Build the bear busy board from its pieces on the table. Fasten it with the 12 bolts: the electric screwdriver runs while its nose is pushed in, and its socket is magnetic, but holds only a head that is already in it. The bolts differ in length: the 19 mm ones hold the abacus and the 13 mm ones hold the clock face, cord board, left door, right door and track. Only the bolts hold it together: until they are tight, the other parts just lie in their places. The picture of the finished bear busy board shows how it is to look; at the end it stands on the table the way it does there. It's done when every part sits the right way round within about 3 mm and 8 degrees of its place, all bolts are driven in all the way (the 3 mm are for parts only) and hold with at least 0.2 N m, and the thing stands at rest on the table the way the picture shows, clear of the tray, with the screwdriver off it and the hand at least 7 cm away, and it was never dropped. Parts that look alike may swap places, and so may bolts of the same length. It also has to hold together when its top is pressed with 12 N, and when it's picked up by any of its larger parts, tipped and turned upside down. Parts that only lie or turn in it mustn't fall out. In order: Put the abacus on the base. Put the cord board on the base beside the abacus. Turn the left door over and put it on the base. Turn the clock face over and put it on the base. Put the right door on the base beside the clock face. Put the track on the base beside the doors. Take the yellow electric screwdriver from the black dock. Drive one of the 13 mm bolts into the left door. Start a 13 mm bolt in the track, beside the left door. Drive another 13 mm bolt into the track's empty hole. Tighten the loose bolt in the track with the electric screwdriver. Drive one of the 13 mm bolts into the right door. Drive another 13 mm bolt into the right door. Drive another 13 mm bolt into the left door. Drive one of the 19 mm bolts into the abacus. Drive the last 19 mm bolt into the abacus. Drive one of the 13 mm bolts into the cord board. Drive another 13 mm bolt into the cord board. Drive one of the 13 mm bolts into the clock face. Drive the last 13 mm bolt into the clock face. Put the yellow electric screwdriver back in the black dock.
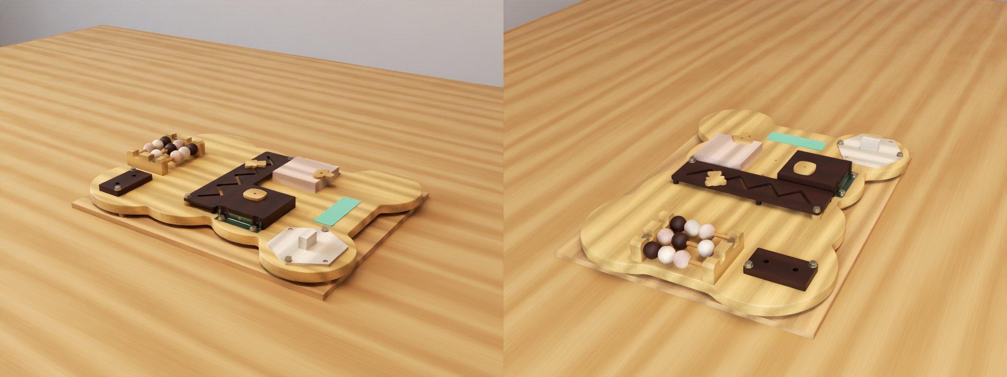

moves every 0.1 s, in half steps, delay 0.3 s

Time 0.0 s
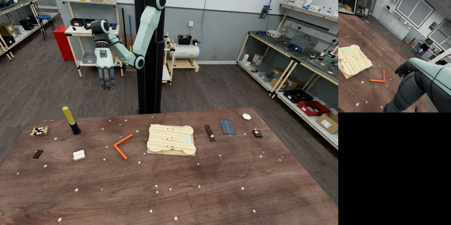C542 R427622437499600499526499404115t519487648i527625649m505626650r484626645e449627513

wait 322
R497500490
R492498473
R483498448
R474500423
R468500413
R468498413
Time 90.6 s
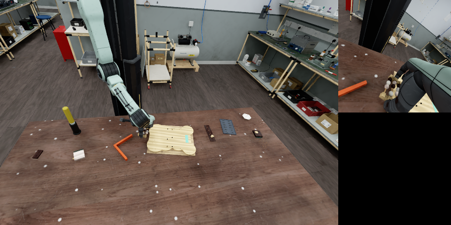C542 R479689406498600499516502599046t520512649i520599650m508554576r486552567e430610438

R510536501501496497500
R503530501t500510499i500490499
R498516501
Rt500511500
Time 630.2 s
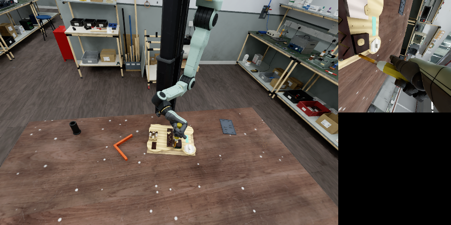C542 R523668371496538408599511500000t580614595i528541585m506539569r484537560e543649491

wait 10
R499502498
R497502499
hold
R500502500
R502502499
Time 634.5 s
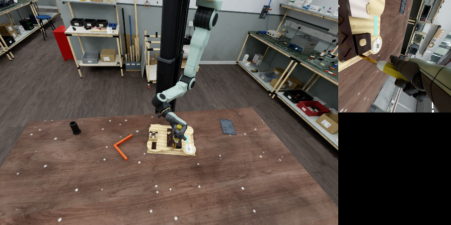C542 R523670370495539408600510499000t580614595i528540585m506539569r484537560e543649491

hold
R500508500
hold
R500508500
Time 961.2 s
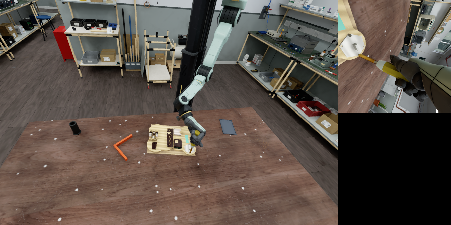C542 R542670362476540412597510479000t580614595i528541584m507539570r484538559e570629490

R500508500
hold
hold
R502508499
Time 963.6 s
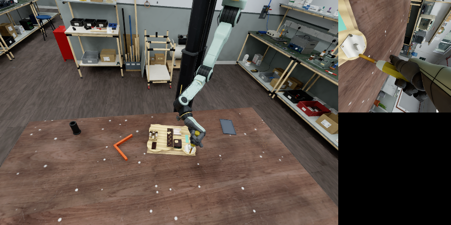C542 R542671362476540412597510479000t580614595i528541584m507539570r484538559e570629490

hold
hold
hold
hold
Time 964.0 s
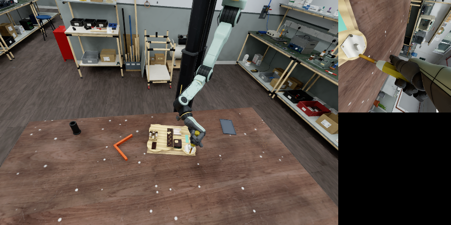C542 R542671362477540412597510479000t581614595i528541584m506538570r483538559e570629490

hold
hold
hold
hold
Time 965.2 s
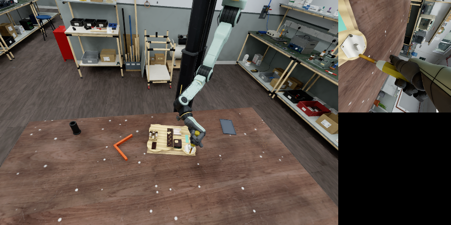C542 R542671362476540412597510479000t581614595i528541584m506538570r483538559e570629490

R506498503498490501500
R502498504497496499500
R499498503500504500500
R498496501
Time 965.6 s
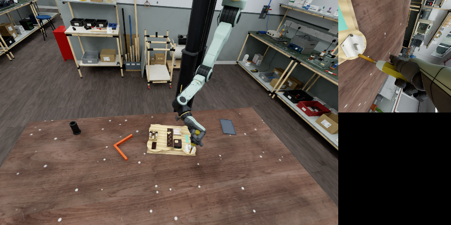C542 R544670363483539410598511486000t581614595i528541584m507538570r484538559e568628489

R500494500500502500500
hold
R500492500
hold
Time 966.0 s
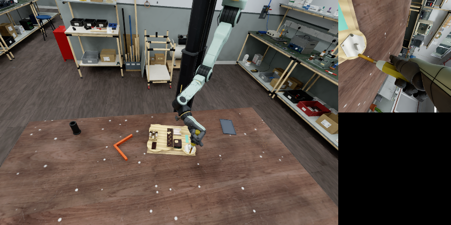C542 R543670363481538410598511484000t581614595i528541584m507538570r484538559e569629490

hold
R501498502
R501498502502500499500
hold
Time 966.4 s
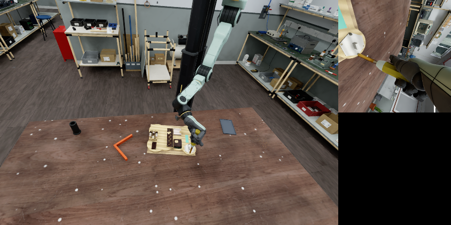C542 R543669363481538410598511484000t581614595i528541584m507538570r484538559e569629490

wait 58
R500494500
R500480500
R501462502
R499450503
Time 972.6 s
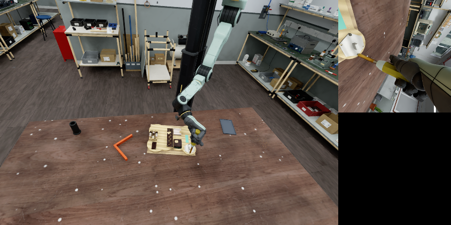C542 R544668363481539410598510484000t581614595i528541584m507538570r484538559e569629490

R498444501
R500452500
R502468499
R502484499
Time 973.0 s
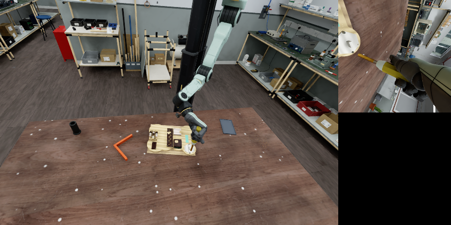C542 R543660363481539410598510484000t581614595i528541584m507538570r484538559e569629490

hold
hold
hold
hold
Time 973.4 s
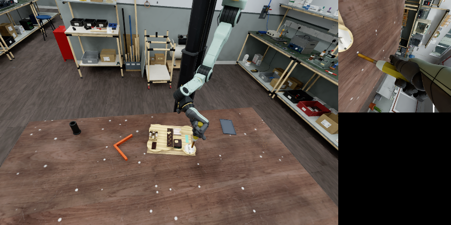C542 R544654363481539410598510484000t581614595i528541584m507538570r484538559e569629490

hold
R503498501 B498500503
R511498499500498500500 B494500510
R526498497500496500500 B488500519
R541498496502494499500 B483500528
R548496496502494499500 B478499536
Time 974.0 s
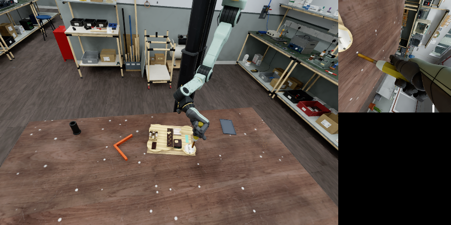C542 R546654362483538409598510486000t581614595i528541584m507538570r484538559e570629491

R548496496500494500500 B474499544
R547498499500492500500 B470499549
R538498502502494499500 B466498554
R534498504502494499500 B463498559
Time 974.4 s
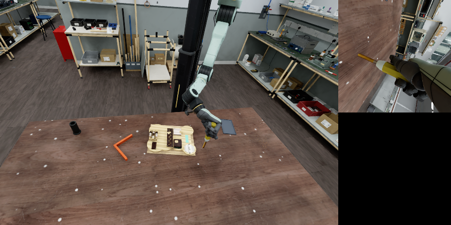C542 R570654364497538408599510501000t581614595i528541584m507538570r484538559e573630494

R528498505 B462498561
R519498506500496500500 B461498563
R515500503 B460498564
R508498502 B461498563
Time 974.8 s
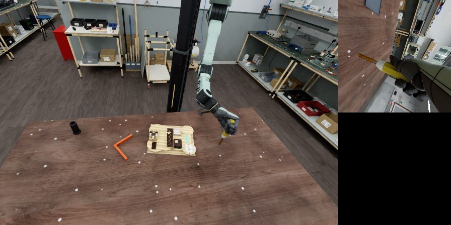C542 R598654373517538409597510523000t581614595i528541584m507538570r484538559e573631501

R500498500 B463498561
R494498497 B464498558
R485498494 B467498553
R478498489503502501500 B470498547
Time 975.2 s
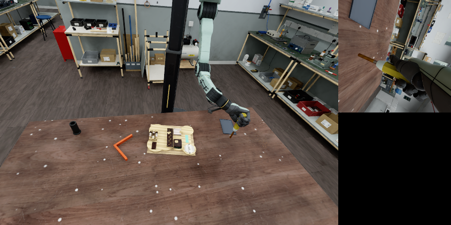C542 R621654389536538415590510542000t581614595i528541584m507538570r484538559e570631508

R473500485503504501500 B475499539
R467500482500506500500 B479499532
R463500479500506500500 B484499525
R466498480503506501500 B490499517
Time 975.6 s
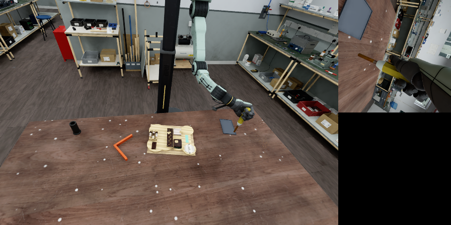C542 R630654399546539420584510554000t581614595i528541584m507538570r484538559e564630511

R460498477501508502500 B495499507
R457498476501508502500 B496499500
R460498477501508502500 B491500494
R462498480500508500500 B482500488
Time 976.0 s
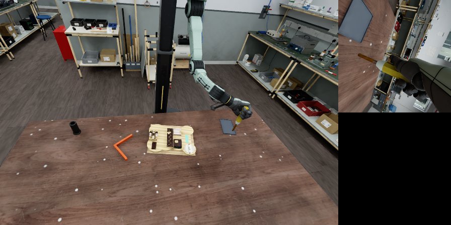C542 R625654399547538420584510554000t581614595i528541584m507538570r484538559e559630511

R461498483502506499500 B473500483
R462496484502504499500 B465500477
R465496485500504500500 B458501472
R469498490500504500500 B453501469
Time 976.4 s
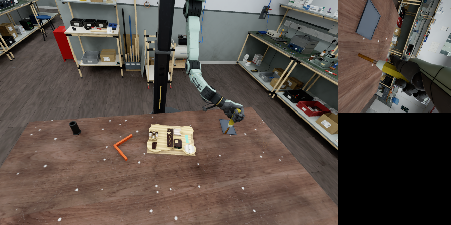C542 R605654392540539417588510547000t581614595i528541584m507538570r484538559e547629508

R475496491500504500500 B448501467
R481498494 B444502465
R483498498503502501500 B441502463
R487496501503502501500 B440502463
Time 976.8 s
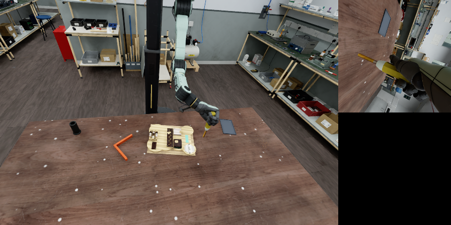C542 R561654382530538412593510536000t581614595i528541584m507538570r484538559e518628505

R496496500 B440502463
B442502464
R505498502 B444502466
R509498504 B449502469
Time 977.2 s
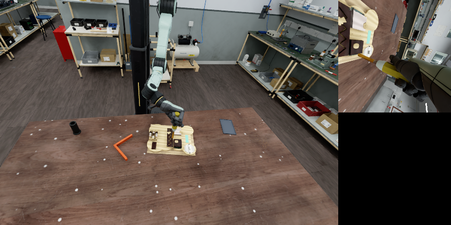C542 R510654378518539410596510524000t581614595i528541584m507538570r484538559e483628505

R515498506500498500500 B454501473
R522498506 B460501477
R527500503501498502500 B467501480
R524498503501496502500 B475501485
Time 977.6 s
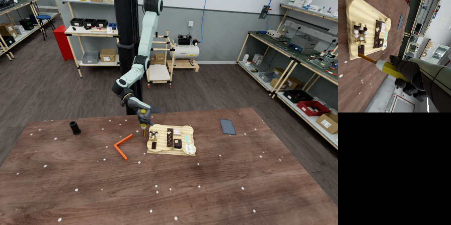C542 R469654380510538408598510515000t581614595i528541584m507538570r484538559e454628509

R530498504502496499500 B483501491
R532500505502496499500 B492500496
R536500503501496502500
R531498503501496502500
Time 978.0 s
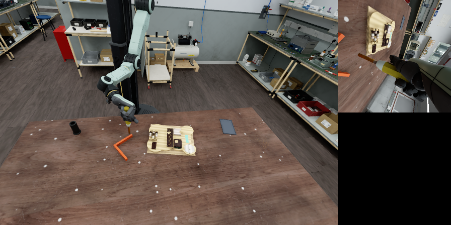C542 R453654383508538408599510513000t581614595i528541584m507538570r484538559e441629512

R517498502
R504498503
hold
R498498501
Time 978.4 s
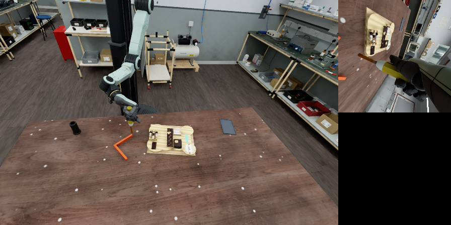C542 R459654383510538408598511515000t581614595i528541584m507538570r484538559e443629513

hold
hold
hold
hold
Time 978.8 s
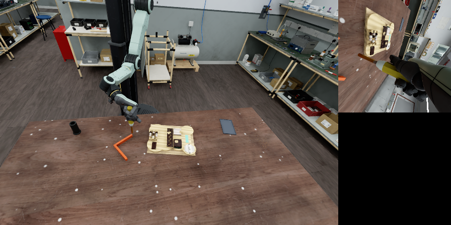C542 R459654383510538408598511515000t581614595i528541584m507538570r484538559e443629513

hold
R495498503500502500500
R479496507500508500500
R459494513502516499500
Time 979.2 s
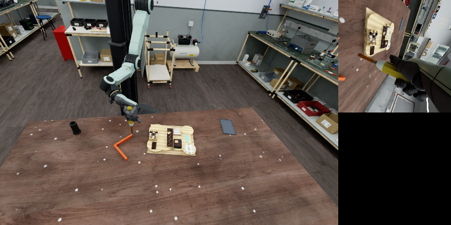C542 R459654383510538408598511515000t581614595i528541584m507538570r484538559e443629513

R437488519503524501500
R420486521501530502500
R413484520500534500500
R409486521500536500500
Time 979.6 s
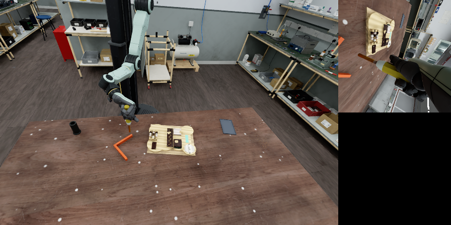C542 R449653386499539408599511504000t581614595i528541584m507538570r484538559e442633518

R406488520500536500500
R406488520502536499500
R406488520501538502500
R406490520501538502500
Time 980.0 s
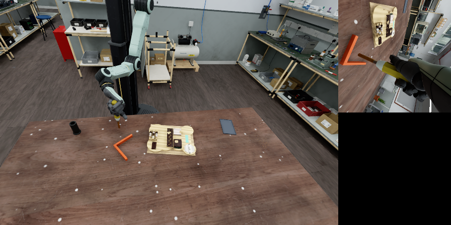C542 R428650391476538411597510478000t581614595i528541584m507538570r484538559e440637525

R406488520500538500500
R406486520500536500500
R403488519503536501500
R403486519502538499500
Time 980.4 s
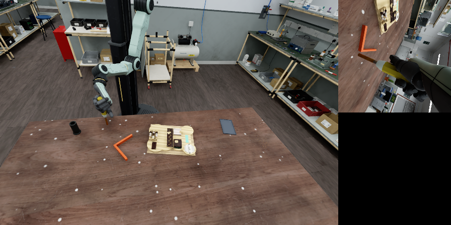C542 R406647395452538421587510452000t581614595i528541584m507538570r484538559e438639529

R405484518500538500500
R405486518501538502500
R406488520501538502500
R407488522500536500500
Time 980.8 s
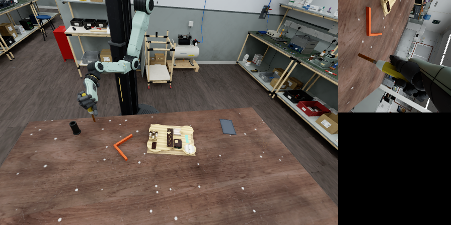C542 R383645400432539437571510430000t581614595i528541584m507538570r484538559e436639530

R406488520502536499500
R410490515500534500500
R430506509500528500500
R453520505502520499500
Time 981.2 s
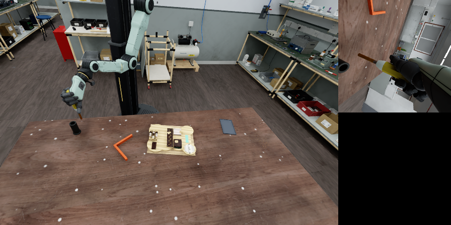C542 R361642406418538458549510413000t581614595i528541584m507538570r484538559e431636527

R481528503
R498526501
R503514501
R502502499500500500500
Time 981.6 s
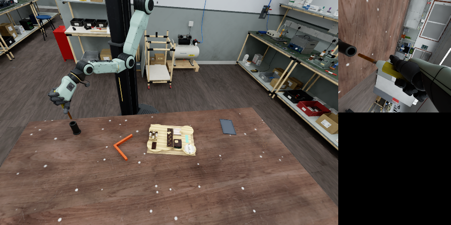C542 R349646408412539471535510407000t581614595i528541584m507538570r484538559e429634524

hold
hold
hold
R501498502
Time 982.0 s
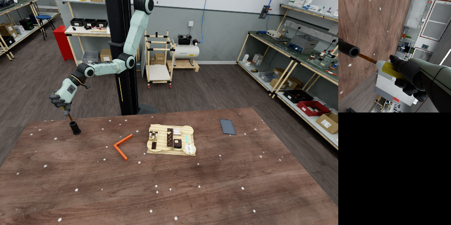C542 R349648408412538471535511407000t581614595i528541584m507538570r484538559e429634525

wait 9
R500502500
R502516499
R502532499
R500546500
R500552500499500498500
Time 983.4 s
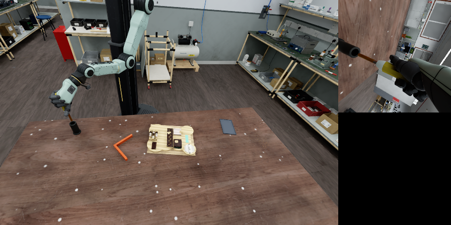C542 R349650408412538471535511407000t581614595i528541584m507538570r484538559e429634525

R500554500
R503554501
R501550502
R501544502
